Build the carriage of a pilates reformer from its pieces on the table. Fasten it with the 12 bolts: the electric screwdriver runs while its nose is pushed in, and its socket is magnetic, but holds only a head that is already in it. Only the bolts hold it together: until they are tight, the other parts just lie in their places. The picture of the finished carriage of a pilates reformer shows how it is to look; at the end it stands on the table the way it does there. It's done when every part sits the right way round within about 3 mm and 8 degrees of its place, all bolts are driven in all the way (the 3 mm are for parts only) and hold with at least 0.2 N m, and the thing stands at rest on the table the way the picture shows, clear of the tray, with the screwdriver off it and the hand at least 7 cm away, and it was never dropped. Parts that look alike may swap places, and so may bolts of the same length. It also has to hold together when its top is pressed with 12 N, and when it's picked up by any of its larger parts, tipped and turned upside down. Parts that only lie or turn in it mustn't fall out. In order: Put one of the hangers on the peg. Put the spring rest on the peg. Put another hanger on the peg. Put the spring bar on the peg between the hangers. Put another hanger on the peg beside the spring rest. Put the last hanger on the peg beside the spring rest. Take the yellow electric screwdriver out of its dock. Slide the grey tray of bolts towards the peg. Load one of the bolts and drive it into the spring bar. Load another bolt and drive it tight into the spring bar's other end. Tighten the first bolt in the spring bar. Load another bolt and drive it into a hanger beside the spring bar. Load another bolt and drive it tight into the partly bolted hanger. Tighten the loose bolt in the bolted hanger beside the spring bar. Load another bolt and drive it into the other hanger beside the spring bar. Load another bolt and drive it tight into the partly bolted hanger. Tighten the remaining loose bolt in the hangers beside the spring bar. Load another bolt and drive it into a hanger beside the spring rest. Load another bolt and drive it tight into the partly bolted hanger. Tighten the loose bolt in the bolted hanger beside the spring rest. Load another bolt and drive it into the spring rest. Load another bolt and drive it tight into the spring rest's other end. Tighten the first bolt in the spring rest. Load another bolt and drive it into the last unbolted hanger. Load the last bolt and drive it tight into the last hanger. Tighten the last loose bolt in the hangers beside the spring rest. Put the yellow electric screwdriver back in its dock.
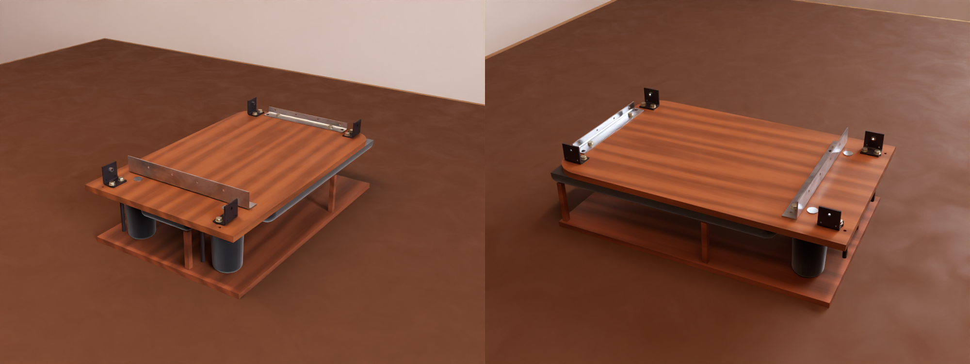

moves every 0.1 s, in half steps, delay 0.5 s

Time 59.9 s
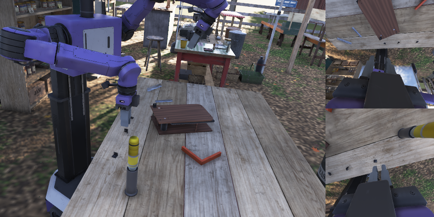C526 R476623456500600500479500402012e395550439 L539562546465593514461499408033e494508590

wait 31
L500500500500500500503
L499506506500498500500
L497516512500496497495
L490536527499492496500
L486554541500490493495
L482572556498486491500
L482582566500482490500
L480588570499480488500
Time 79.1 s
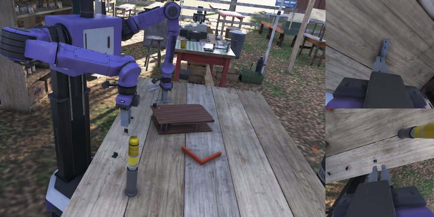C526 R476623456500600499481499402012e395550439 L519669621502600499532499405001e516531621

R496518528481460504500 L555466444500544500500
R496516528481460504500 L557470442501546502500
R497516530479460506500 L557472442500546500500
R496516528479458506500e528504507 L557472442500546500500
R496518528481458504500 L557472442500544500500
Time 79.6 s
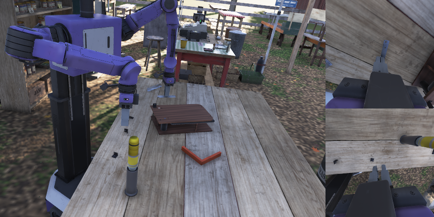C526 R474627462499599485510485402012e399550440 L524659616502600499520498402001e511521618

R496516528481458504500 L558474441500546500500
R496516528481460504500 L557476440500546500500
R496516528481460504500 L557478440500546500500e507512500
R496516528481460504500 L557478442500544500500
R496516531481460504500e528510511 L557478442499544498500
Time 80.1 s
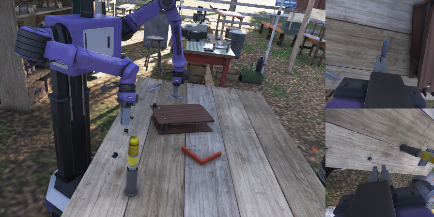C526 R474630468502595470541472413012e405550441 L536652603501600499484499401001e509518612

R498516531481460504500 L557480440499546498500
R497518530481460504500 L556482438500546500500
R497516530481458504500 L558484437500546500500
R497516530481458504500e531510514 L557484440500546500500
R498514531479458506500 L556484441499546498500
